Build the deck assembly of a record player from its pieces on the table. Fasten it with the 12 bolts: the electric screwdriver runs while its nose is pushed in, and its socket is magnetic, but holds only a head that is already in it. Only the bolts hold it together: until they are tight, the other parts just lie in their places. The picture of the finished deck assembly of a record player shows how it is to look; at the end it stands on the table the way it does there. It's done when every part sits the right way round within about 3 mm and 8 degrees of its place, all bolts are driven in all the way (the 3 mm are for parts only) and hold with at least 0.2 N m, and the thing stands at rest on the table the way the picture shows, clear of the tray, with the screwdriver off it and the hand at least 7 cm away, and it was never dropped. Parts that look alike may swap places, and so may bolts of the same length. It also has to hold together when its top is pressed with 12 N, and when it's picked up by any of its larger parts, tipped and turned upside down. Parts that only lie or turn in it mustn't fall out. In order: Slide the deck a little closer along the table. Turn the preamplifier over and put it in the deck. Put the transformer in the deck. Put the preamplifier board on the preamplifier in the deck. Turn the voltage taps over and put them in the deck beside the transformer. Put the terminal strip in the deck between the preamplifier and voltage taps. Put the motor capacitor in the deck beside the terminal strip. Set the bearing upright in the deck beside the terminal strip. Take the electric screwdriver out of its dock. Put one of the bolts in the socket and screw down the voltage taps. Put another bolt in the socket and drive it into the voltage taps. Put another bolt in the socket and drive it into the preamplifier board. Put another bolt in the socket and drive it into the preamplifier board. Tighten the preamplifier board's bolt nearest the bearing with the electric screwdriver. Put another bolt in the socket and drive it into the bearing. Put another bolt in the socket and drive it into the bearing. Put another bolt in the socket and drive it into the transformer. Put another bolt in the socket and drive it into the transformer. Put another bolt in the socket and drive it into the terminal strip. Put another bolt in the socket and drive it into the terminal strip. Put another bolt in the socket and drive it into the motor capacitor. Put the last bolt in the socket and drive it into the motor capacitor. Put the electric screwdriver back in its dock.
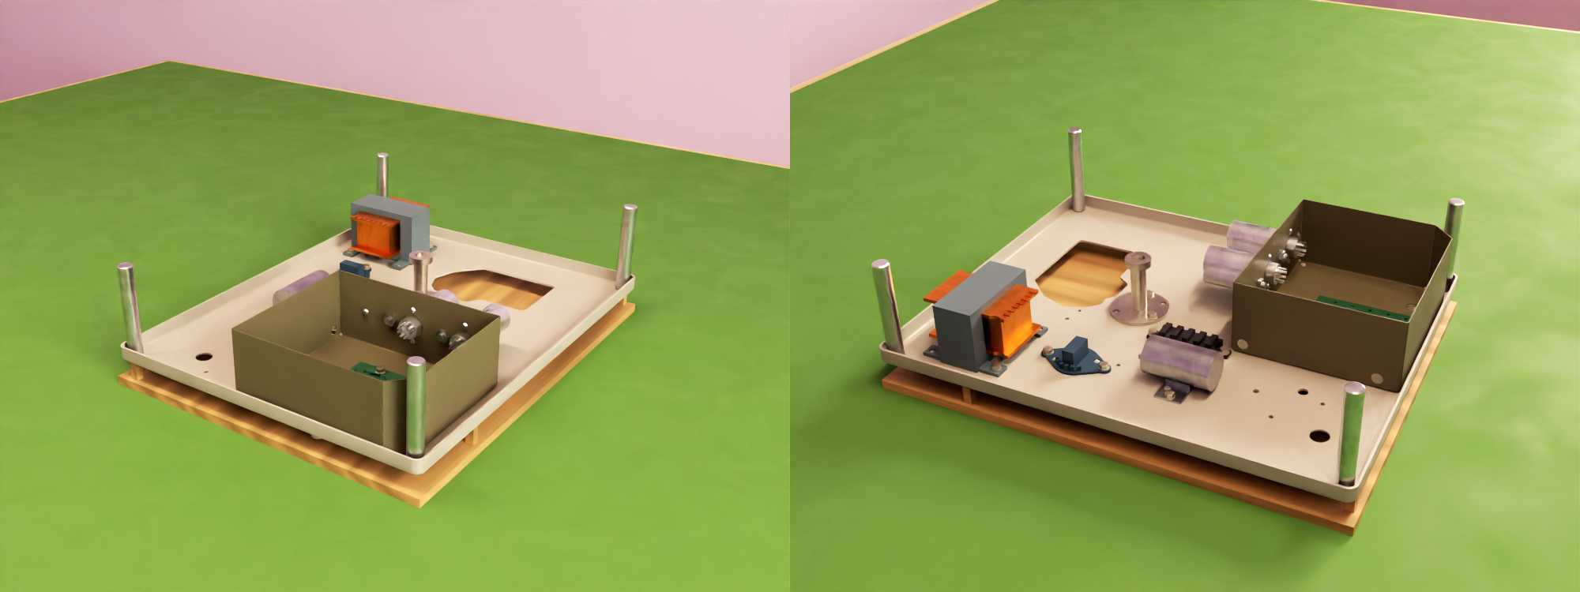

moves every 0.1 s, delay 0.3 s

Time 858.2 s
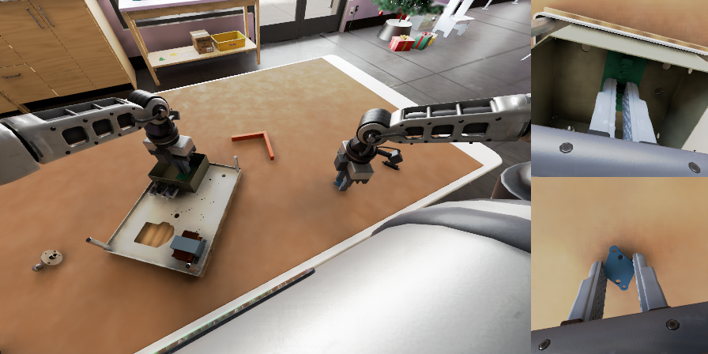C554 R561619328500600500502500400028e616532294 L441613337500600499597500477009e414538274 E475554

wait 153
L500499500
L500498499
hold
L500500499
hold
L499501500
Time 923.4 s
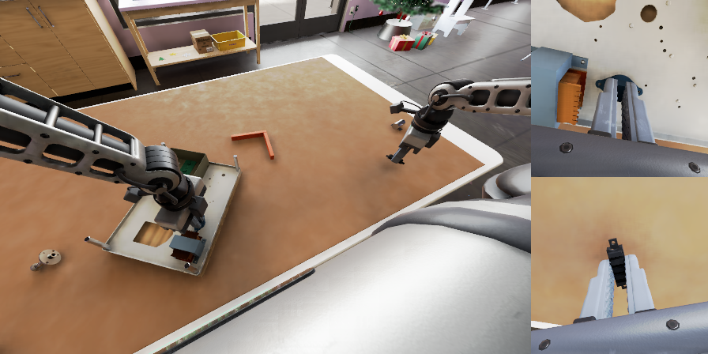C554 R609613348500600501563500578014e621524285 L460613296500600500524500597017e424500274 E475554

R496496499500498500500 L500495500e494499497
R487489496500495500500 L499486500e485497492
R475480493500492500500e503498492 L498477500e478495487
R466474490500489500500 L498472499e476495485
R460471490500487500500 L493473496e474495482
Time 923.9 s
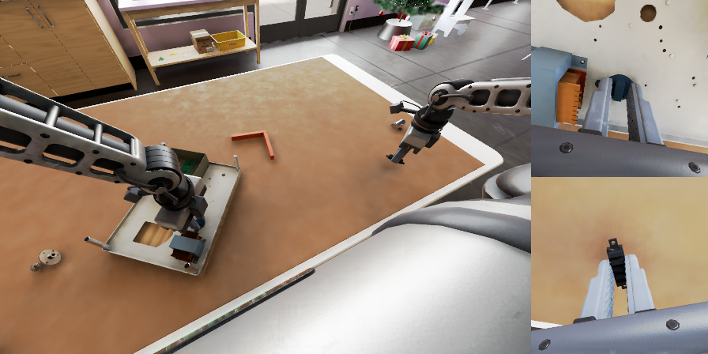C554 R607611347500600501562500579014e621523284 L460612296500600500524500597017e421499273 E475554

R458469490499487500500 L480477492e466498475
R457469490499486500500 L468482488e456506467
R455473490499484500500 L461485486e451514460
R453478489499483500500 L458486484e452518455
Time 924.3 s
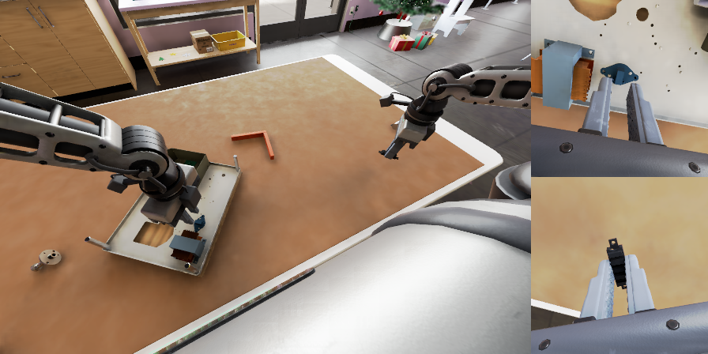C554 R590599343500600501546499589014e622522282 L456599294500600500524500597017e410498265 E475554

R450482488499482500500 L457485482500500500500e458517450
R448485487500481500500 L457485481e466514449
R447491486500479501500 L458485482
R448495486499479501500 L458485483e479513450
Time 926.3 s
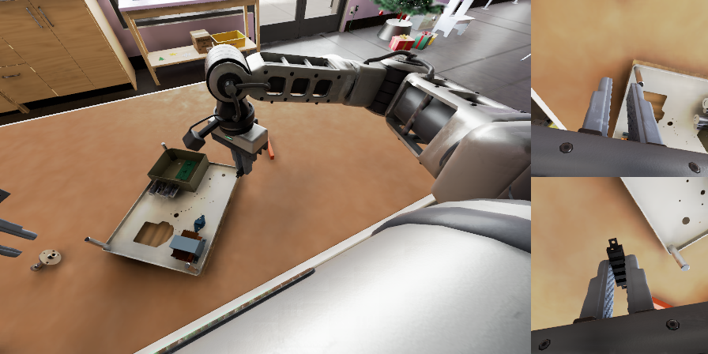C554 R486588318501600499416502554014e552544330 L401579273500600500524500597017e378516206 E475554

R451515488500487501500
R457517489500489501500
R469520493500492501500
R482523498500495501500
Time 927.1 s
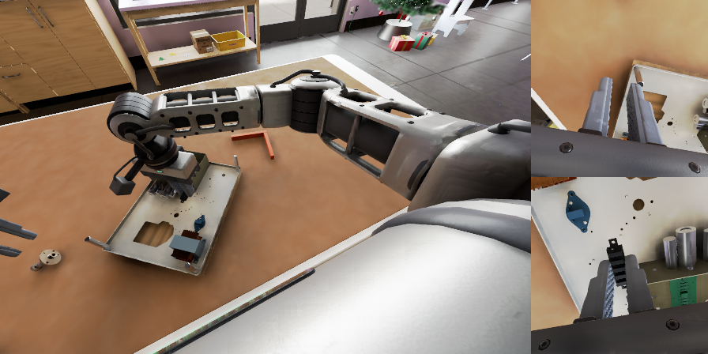C554 R453604311502600499403502523014e523549322 L401579273500600500524500597017e378516205 E475554

R501510501
hold
hold
hold
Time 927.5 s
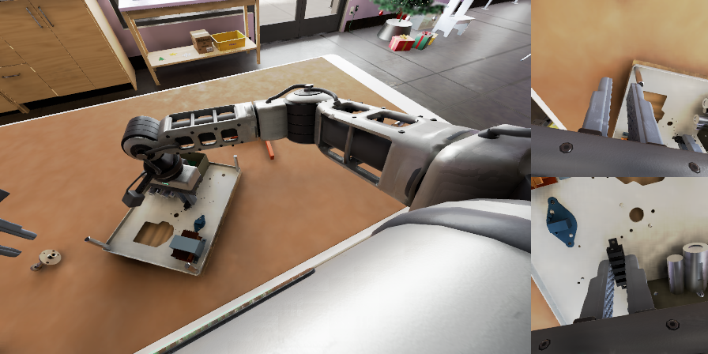C554 R452612311502600499403502523014e523552321 L401579273500600500524500597017e378516205 E475554

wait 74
R500502502
R500505504500500499500
R501506505
R500504503
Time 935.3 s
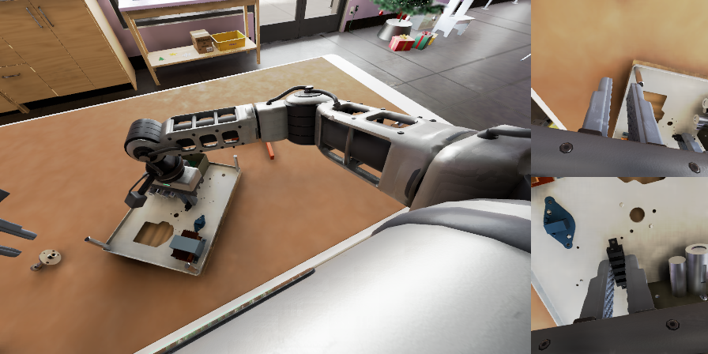C554 R452612311502600499403502523014e523552321 L401579273500600500524500597017e378516205 E475554

R500503501501499500500
R500504500
R499503500500500500500
hold
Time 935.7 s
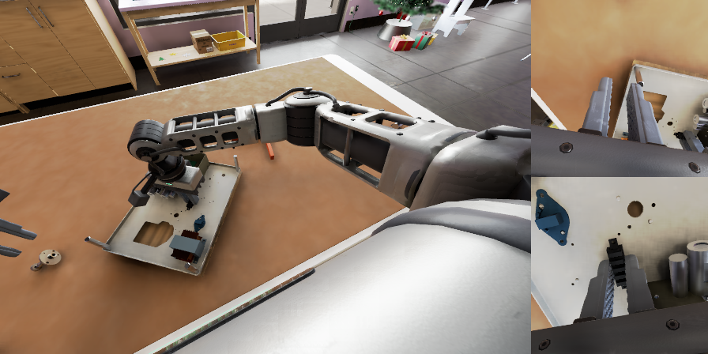C554 R453614312503600500403503523014e522553321 L401579273500600500524500597017e378516206 E475554

hold
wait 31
R499503500500500500514
R499503500500500500510
hold
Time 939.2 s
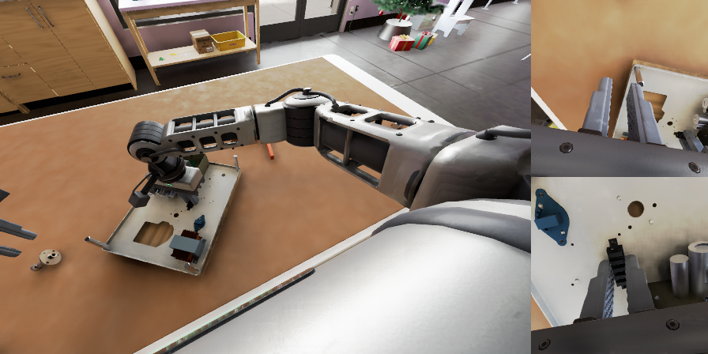C554 R453614312503600499403503523014e522553320 L401579273500600500524500597017e378516206 E475554

hold
R501497499
R500487499
R502476498
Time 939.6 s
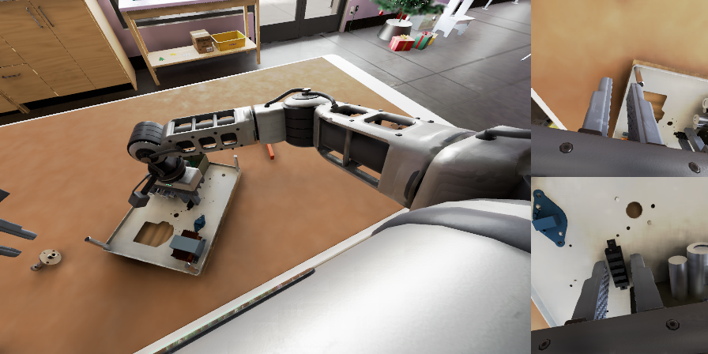C554 R452615312503600499403503523023e522553320 L401579273500600500524500597017e378516206 E475554

R508472493
R516470486
R525469479
R531467476500500500500
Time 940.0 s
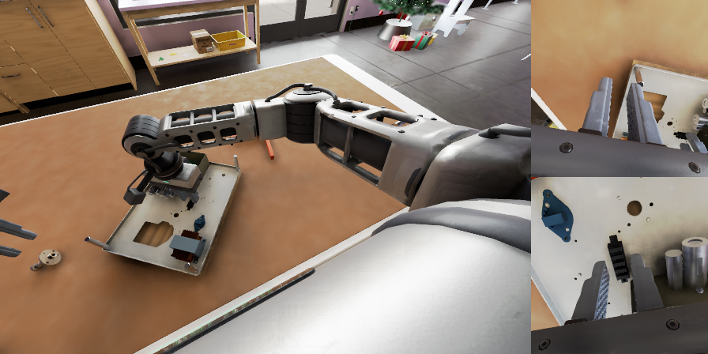C554 R454606311503600499403503523024e524549322 L401579273500600500524500597017e378516205 E475554

R533467475
R534467477500500500500e520480510
R537469481
R540473487e528476510
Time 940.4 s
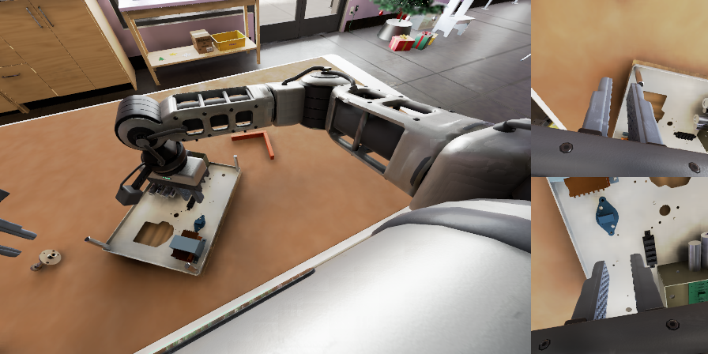C554 R464594303502600500403502523024e532545326 L401579273500600500524500597017e378516205 E475554

R544478492499500500500e535473510
R547482497
R549489503
R549494509
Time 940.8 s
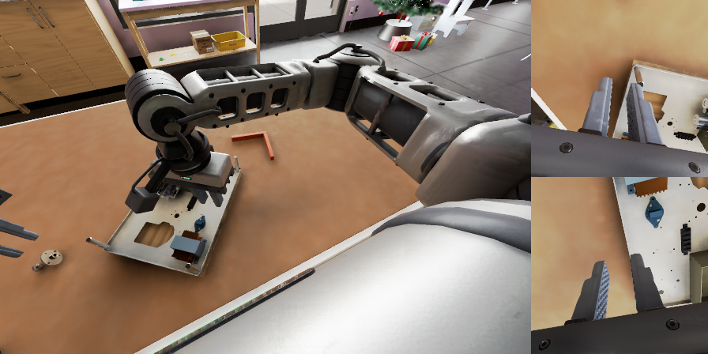C554 R482581295501600500403501523024e544534331 L401579273500600500524500597017e378516205 E475554

R550499512
R550501515500500500500
R548502519e566497479
R545502524500500500500 Le500497500
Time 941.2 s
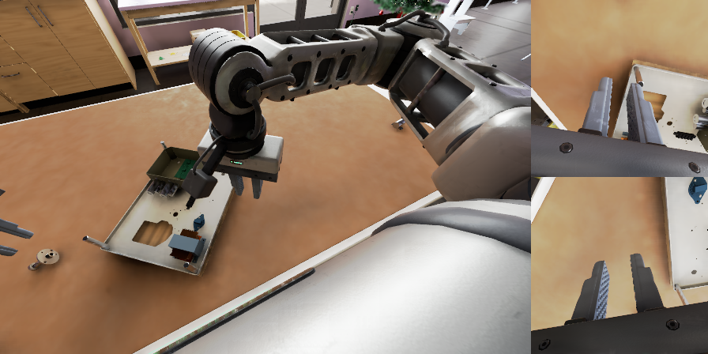C554 R503577298501600500403501523024e566531330 L401578273500600500524500597017e378515205 E475554

R540502529e555495471
R536502533
R530499540
R526501544500500500500
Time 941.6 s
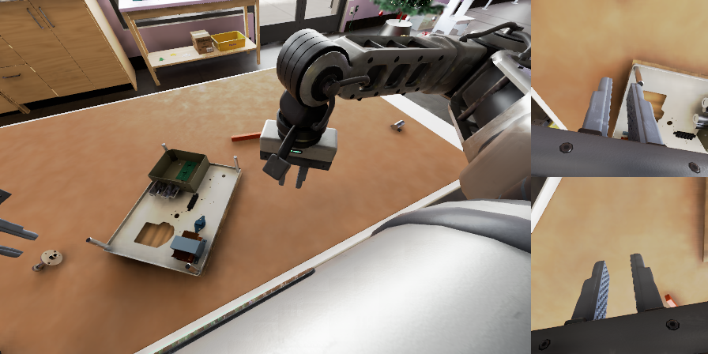C554 R520579306500600500403500523024e593532319 L401579273500600500524500597017e378516205 E475554

R521502546
R517503543
R513503534
R509502523501500500500
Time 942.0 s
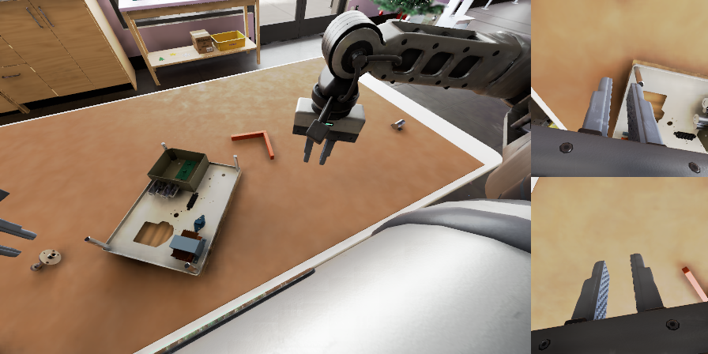C554 R534579325500600499403500523024e604531310 L401579273500600500524500597017e378515205 E475554

R504500511
hold
hold
hold
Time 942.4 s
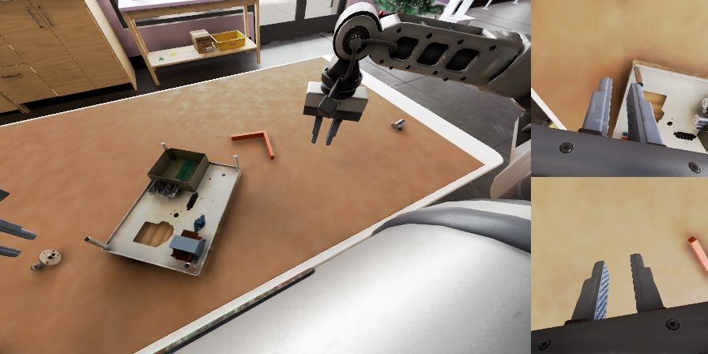C554 R538580336500600499403500523024e605531309 L401579273500600500524500597017e378515205 E475554

hold
hold
hold
hold
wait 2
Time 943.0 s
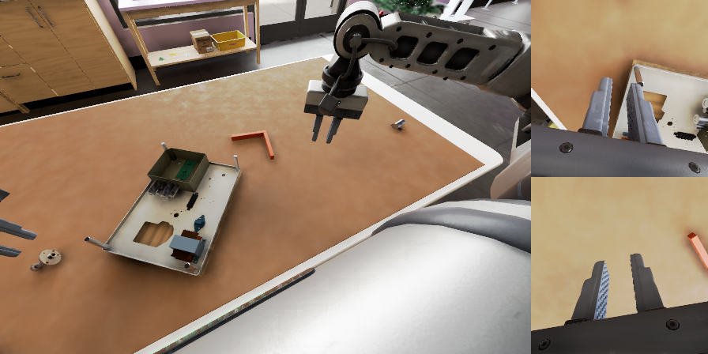C554 R538580336500600500403500523024e605531309 L401579273500600500524500597017e378515205 E475554

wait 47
R499500500 L499500499 B496500505
R494500501500499500500 L497500495500499500500 B487500517
R486500503500496500500 L494500486500496500500 B475499532
R478499503500494500500 L491500478500494500500 B463498547
R474499503500494500500 L490500475501494500500 B454498558
R475499503501495500500 L490499476501495500500 B448497567
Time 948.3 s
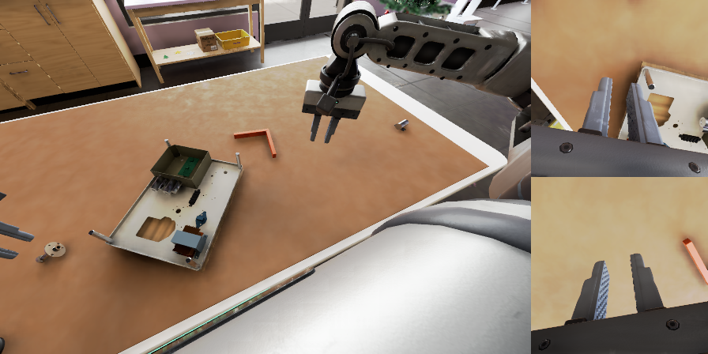C554 R534580337500600499402500519024e604531311 L399579269500600500520500598017e377517206 E475554

R480499502501495500500 L492499480500495500500 B445497571
R486500501e488498508 L495500486 B444496573
R493501501500498500500 L498500493 B446496570
R500501501 L501500500 B450497564
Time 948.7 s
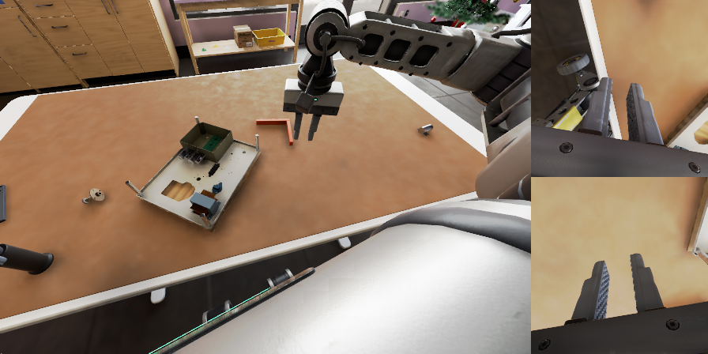C554 R525580338500600500401500512024e594532318 L396579261500600501513499599017e380523191 E475554

R508501500500501501500 L504500507 B458498554
R514500499500504501500 L505500514500503500500 B468499542
R520501498500505500500 L508500520500505500500 B479499528
R524501498500506500500 L510500524499506500500 B490499512
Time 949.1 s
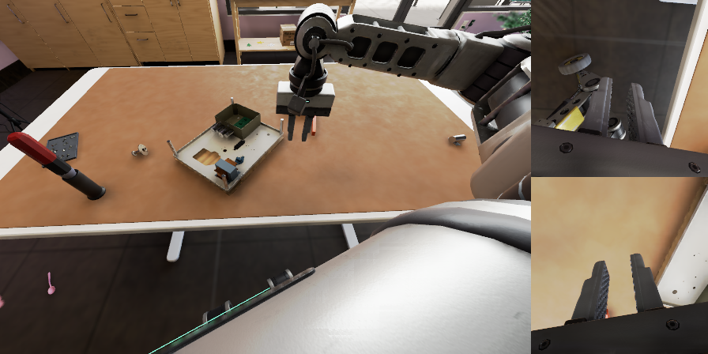C554 R525581339500600500401500511024e594533319 L396580261500600501512499599017e380524190 E475554

R528500496500507500500 L511500527499506500500 B493500495
R530501495499507500500 L512500529500507500500 B486501479
R530500492499507500500 L513499527501508500500 B472501464
R530499490500507500500 L515499524501507500500 B459502450
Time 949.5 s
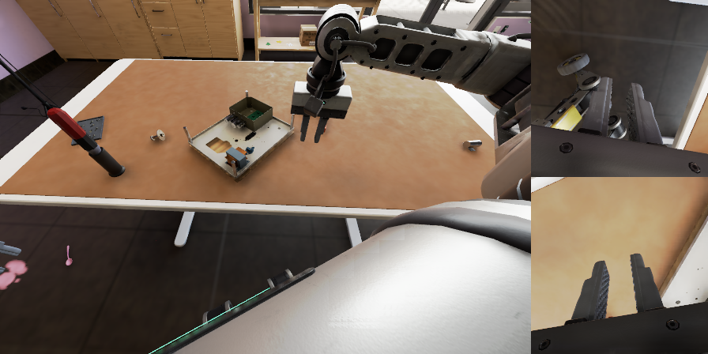C554 R535581337500600500402500520024e602532312 L400580270500600500521500598017e378518201 E475554

R529499490501507500500 L516499523500506500500 B449503439
R524499492500506500500 L514499520500506500500 B444503432
R518499494500504500500 L511499516501505500500 B441503429
R512500496500503500500 L507500511501503500500 B442504429
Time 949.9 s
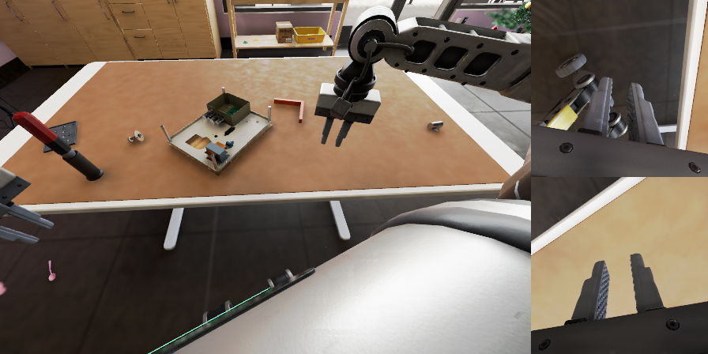C554 R548581333500600500405500531024e608530307 L406580282500600499532500595017e377513215 E475554

B445504432
R497500500 L498501498 B451503439
R491500503500498499500 L494501493500498500500 B460502450
R485500505500496499500 L490500487500496500500 B471501463
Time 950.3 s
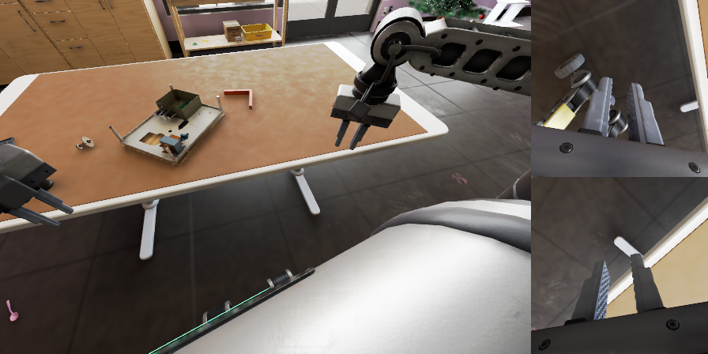C554 R552581332499600500406499535024e615528296 L409580286500600500535500594017e379512222 E475554

R478500507500495500500 L486501483500495500500 B483501478
R474501508499494500500 L486501479500494500500 B496500490
R478501508499495500500 L489501482500495500500 B509500488
R490500504 L495501493 B522499475
